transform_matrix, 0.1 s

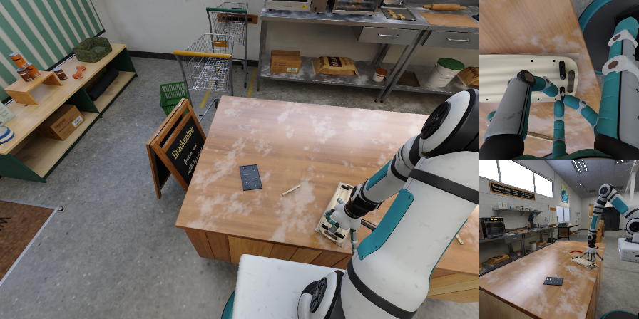R 388 -149 60, 0 0 -100, -13 99 0, 17, tips 0 -16 133, 109 -35 132, 9 13 133, -10 13 133, -113 -37 129. Base. Camera 17 197 900, 61 9 -78, 15 -99 0
matrix: -0.991 -0.134 0.001 0.388 -0.134 0.991 -0.001 -0.149 -0.001 -0.001 -1.000 0.060; gripper: 0.017; thumb: 0.000 -0.016 0.133; index: 0.109 -0.035 0.132; middle: 0.009 0.013 0.133; ring: -0.010 0.013 0.133; little: -0.113 -0.037 0.129
base: 0.000 0.000 0.000

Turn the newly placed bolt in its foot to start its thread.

matrix: -0.999 -0.047 0.008 0.386 -0.047 0.999 0.008 -0.151 -0.008 0.007 -1.000 0.057; thumb: 0.000 -0.015 0.132; index: 0.112 -0.036 0.129; ring: -0.009 0.013 0.133; little: -0.114 -0.037 0.128
